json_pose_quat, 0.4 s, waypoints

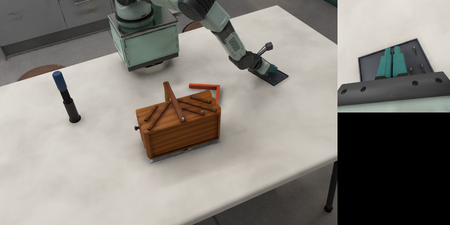R 343 459 28, -7 81 -58, 100 8 0, 6. Camera 1240 -337 920, -67 22 -70, 39 92 -8
{"arm": {"position": [0.343, 0.459, 0.028], "rotation": [0.339, -0.602, -0.652, -0.312], "gripper": 0.006}}

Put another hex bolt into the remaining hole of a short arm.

{"arm": {"position": [0.386, 0.328, 0.105], "rotation": [0.218, -0.593, -0.753, -0.185], "gripper": 0.000}}
